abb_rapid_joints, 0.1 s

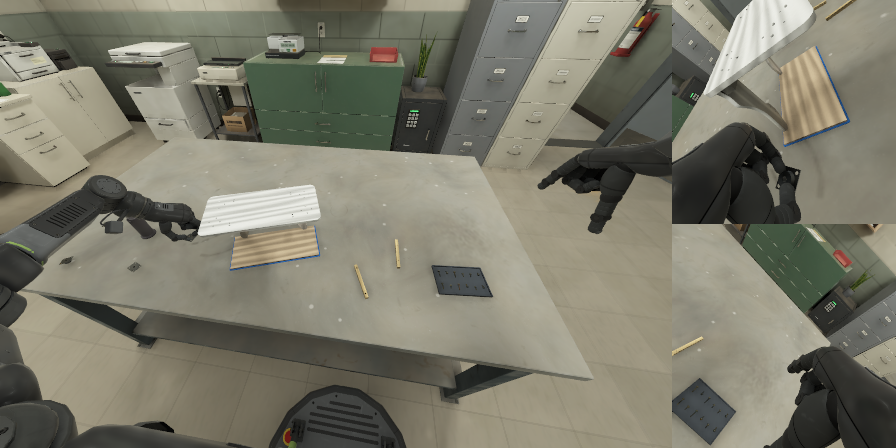R joints 79 72 -48 106 83 -83 16, 472 -360 1092, 1 0 -100, 97 26 1, 71, tips 15 -12 123, 15 105 124, 6 43 74, -10 40 66, -21 39 60. L joints 59 69 -60 58 118 -70 -78, 476 523 845, 0 0 -100, -59 81 0, 5, tips 18 -32 107, 18 -60 108, 7 -45 63, -11 -43 56, -22 -42 51. Torso joints 275. Base. Head 9 43. Camera 100 13 1366, 68 11 -72, 15 -99 -1
T_ROB_R: MoveAbsJ [79.5,71.9,-48.2,105.7,83.0,-83.2,16.0], vmax, fine, tool0;
T_ROB_R: g_MoveTo 71.5;
T_ROB_R: Set_thumb [15.1,-12.3,123.0];
T_ROB_R: Set_index [15.1,105.2,123.8];
T_ROB_R: Set_middle [6.1,43.2,74.1];
T_ROB_R: Set_ring [-9.9,39.8,66.4];
T_ROB_R: Set_little [-21.5,38.6,60.3];
T_ROB_L: MoveAbsJ [58.8,69.3,-60.3,57.7,118.3,-69.9,-77.6], vmax, fine, tool0;
T_ROB_L: g_MoveTo 5.3;
T_ROB_L: Set_thumb [18.3,-32.1,106.5];
T_ROB_L: Set_index [18.1,-60.0,108.1];
T_ROB_L: Set_middle [6.6,-45.0,62.6];
T_ROB_L: Set_ring [-10.5,-42.6,55.9];
T_ROB_L: Set_little [-22.0,-41.7,50.7];
Set_torso [275.4];
Set_base [0.0,0.0,0.0];
Set_head [8.5,43.1];

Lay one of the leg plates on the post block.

T_ROB_R: Set_thumb [14.9,-11.9,123.1];
T_ROB_R: Set_index [15.9,105.6,124.2];
T_ROB_R: Set_middle [6.3,43.8,74.6];
T_ROB_R: Set_ring [-9.9,39.9,66.4];
T_ROB_R: Set_little [-21.3,38.6,60.2];
T_ROB_L: MoveAbsJ [64.1,70.7,-58.7,60.4,115.6,-76.0,-73.7], vmax, fine, tool0;
T_ROB_L: g_MoveTo 0.0;
T_ROB_L: Set_thumb [18.4,-36.1,103.6];
T_ROB_L: Set_index [19.0,-54.6,104.9];
T_ROB_L: Set_middle [6.6,-44.7,63.2];
T_ROB_L: Set_ring [-10.7,-42.9,55.6];
T_ROB_L: Set_little [-21.4,-41.0,51.4];
